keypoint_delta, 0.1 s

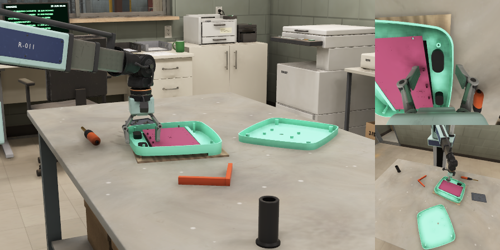R -143 431 1611, 0 100 0, -98 0 -21, 80. Base. Camera 473, 0 23 97, 100 1 0

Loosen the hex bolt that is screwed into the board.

R500482502 B500500500
